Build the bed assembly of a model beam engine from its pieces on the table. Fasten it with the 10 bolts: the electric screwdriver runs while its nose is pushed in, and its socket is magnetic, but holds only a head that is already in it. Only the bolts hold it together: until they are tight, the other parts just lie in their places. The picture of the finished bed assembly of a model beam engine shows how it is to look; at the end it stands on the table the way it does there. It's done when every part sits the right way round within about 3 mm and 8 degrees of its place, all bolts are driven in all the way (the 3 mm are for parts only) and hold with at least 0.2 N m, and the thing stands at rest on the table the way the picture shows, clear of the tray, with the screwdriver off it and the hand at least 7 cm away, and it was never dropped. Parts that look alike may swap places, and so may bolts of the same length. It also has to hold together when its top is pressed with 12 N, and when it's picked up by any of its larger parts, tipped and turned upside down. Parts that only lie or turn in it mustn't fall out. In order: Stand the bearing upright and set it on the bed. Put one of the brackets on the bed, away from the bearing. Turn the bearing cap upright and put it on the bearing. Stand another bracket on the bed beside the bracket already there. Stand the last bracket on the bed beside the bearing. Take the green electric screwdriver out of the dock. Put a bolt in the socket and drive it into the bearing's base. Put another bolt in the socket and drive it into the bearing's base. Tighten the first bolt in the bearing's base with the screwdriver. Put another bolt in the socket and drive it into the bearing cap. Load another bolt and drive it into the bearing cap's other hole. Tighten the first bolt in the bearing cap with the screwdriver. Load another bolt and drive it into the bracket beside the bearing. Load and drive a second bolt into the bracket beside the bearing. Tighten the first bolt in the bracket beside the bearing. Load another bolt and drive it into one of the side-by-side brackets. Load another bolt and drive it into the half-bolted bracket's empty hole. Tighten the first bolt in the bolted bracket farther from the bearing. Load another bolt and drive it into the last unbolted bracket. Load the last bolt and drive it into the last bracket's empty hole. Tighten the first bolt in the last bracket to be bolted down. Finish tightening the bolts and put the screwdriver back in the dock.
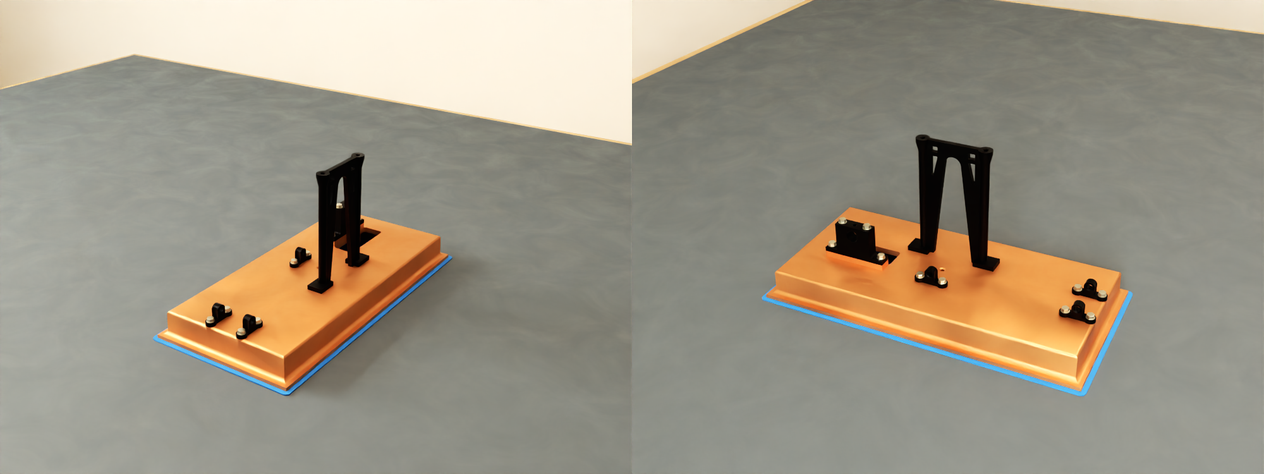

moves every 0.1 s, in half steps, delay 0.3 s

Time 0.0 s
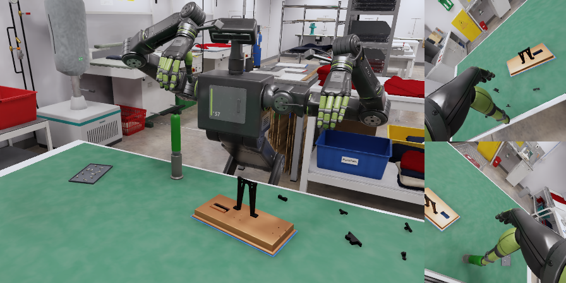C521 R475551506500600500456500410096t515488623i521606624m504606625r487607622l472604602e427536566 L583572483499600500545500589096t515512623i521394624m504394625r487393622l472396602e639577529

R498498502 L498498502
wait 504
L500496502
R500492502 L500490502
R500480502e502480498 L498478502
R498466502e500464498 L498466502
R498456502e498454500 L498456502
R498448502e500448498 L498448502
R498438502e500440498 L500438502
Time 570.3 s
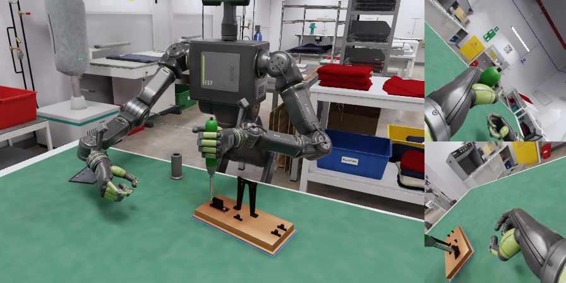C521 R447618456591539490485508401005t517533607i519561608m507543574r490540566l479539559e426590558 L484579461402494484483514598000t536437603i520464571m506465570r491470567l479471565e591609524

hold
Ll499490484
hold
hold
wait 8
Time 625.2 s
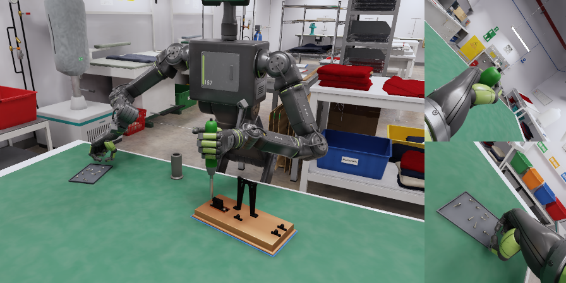C521 R396636542500600500400500508003t517534607i518560608m507544574r490541566l479539560e399590613 L484580462402494484483514598000t536437603i520464571m505465570r491470566l478471564e589611528

Li502492485
Lm500490484
Ll500490483
hold
hold
hold
hold
Lm500490485
Li501492485
hold
hold
hold
Lr499487487
Lm501490484l500490482
hold
hold
hold
hold
Lm500490485r498487487
Ll500490483
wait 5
Lm500490485
Lr499487488
hold
hold
R501500496 Lm499490484
R502506488500502500500
R503512486 Ll501490483
R500514488
R501514492
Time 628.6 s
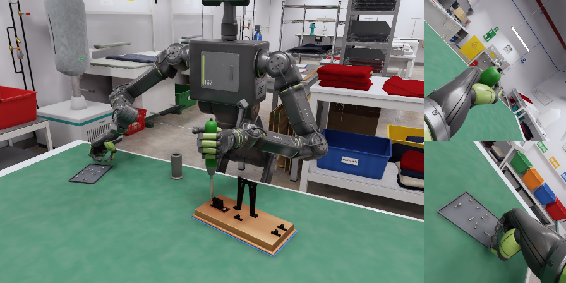C521 R396637540500600500400500508003t517534607i518560608m507544574r490541566l479539560e399591612 L484580462402494484483514598000t535437603i520464571m505465570r491470566l479471564e589611528

R503512496
R502508500 Lm500490485
Ll500490483
R500498502 Lr498487487
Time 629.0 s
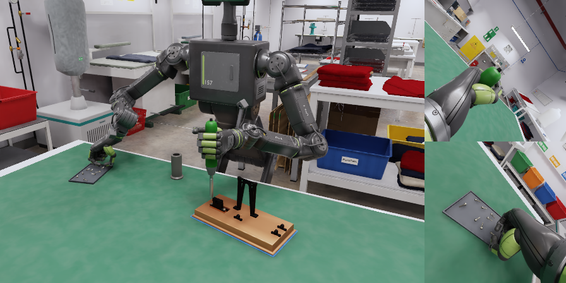C521 R396640538500600500400500509003t517534607i518560608m507544574r490541566l479539560e400592610 L484580462402494484483514598000t535437603i520464571m505465570r491470566l479471564e589611528

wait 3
R502500502
R502504502 Li502492485
Rt500502500i500498500
R502502500t500504500i501495500
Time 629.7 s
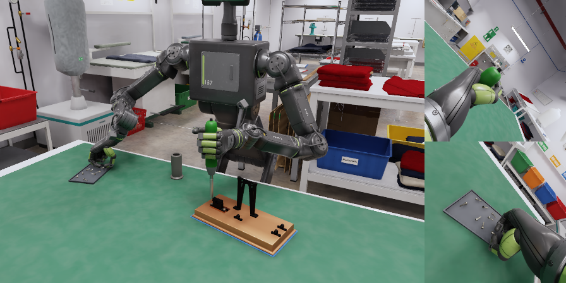C521 R396641538500600500400500509003t517534607i518560608m507544574r490541566l479539560e401593610 L484580462402494484483514598000t535437603i520464571m505465570r491470566l479471564e589611528

Rt500504500 Lm500490484
Rt500503500i500495500
Ri500496500
R502500502t500502500i500496500 Ll499490483
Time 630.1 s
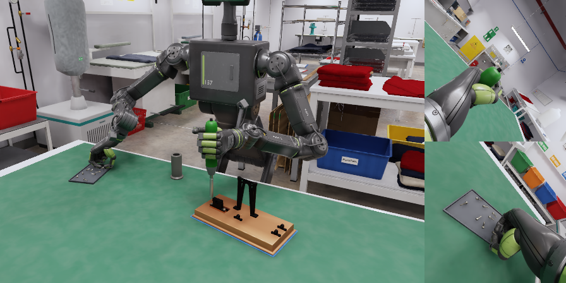C521 R396642538500600500400500509000t517536606i519557608m507544574r490541566l479539560e401593610 L484580462402494484483514598000t536437603i520464571m505465570r491470566l479471564e589611528

R502502502t500499499i500499500 Li501492485
Rt500501498i500497499m500500498r500500498l500500498
Rm500500497r500500497 Lm501490485
R502502502500500500500t500502499m500500497l501500497
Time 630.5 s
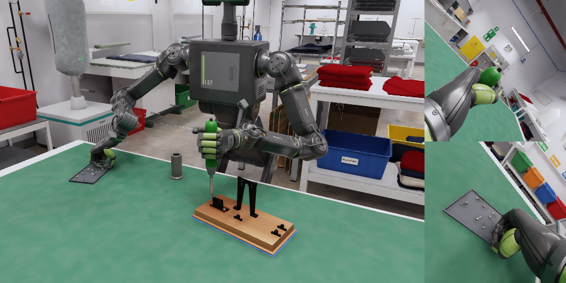C521 R396642538500600500400500509000t517538607i519553607m507544574r490541566l479539560e401593610 L484580462402494484483514598000t536437603i520464571m505465570r491470566l478471564e589611528

Rm500500497r500500497 Ll500490483
Rm500500497r500500497l501501498
Rm500500497l500500498
Rm500500497r500501498 Lm500490485
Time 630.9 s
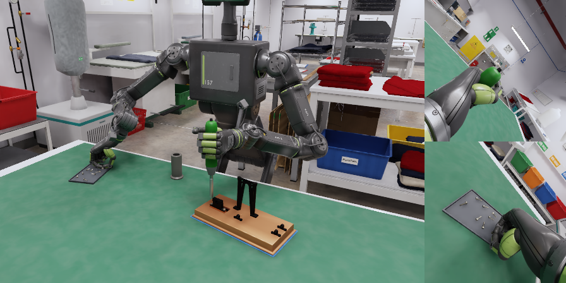C521 R395642538500600500400500509000t517538606i519552607m507544571r490540563l479539557e401593610 L484580462402494484483514598000t535437603i520464571m506465570r491470566l478471564e589611528

Rl500501498
Rm500500498r499501498 Lr499486488
hold
Re559566511
hold
R503504507
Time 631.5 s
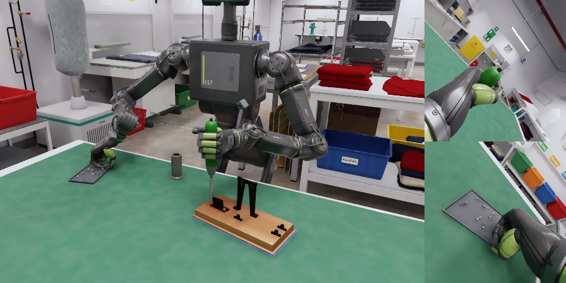C521 R395642538500600500400500509000t517538606i519552607m507544567r490541560l479540554e401593610 L484580462402494484483514598000t535437603i520464571m506465570r491470566l479471564e589611528

hold
Lm500490484
hold
hold
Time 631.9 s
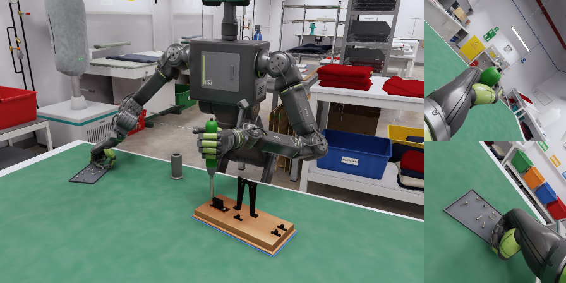C521 R396642538500600500400500509000t517538606i519551607m507544566r490541559l479541554e408601612 L484580462402494484483514598000t535437603i520464571m506465570r491470566l479471564e589611528

hold
Lm499490485
Lr498487487
hold
Ll501489483
hold
hold
Lm500490484
Lr499487487l500490483
hold
hold
hold
hold
Lm500490485l499490483
hold
Li502492485
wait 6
Lm501490485
Li501492485r498487488l500489484
R502492502 L494488509
R506472501496498497500i500499500m499500501r500500501 L482474519500502498500
R511458494492492490500m499500502l500500501 L466458530500504498500l500490483
R522458490485484483500t500501500r500500502l500499502 L454444542500504498500m500490484
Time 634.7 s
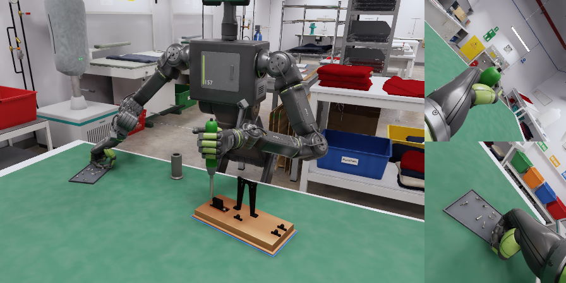C521 R396641538500600500400500509000t517538606i519552607m507544566r490541559l479541554e408601612 L483579462402494484483514598000t535437603i520464571m506465570r491470566l479471565e589611528

R529464487479480480500m500500502 L446436549500506498500e457488456
R529468485480480478500m500500502r500500502 L446434553500506498500
R531472483480480478500l501500501 L446434553500506498500e441486457
R531472483478480478500m500500502 L448432551500506498500r499487487
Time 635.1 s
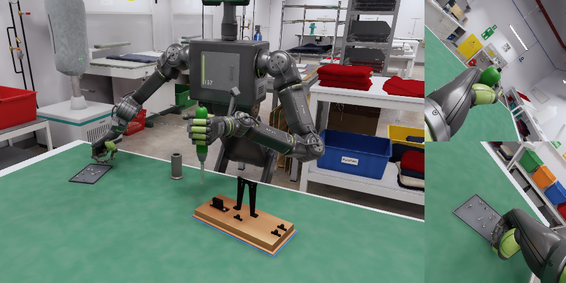C521 R401633536511599490401511498000t517538606i519552608m506544568r490541561l478540555e407599615 L474568471401494487486514598000t535437603i520464571m506465570r491470566l479471565e582610521

R533474484478480478500r500499501 L448432551500506498500
R531476483480480478500l500500501 L448436553500506498500e418482469
R532476481480480478500 L450438552500506500500m500490485
R534474482478480478500 L455440547500506500500
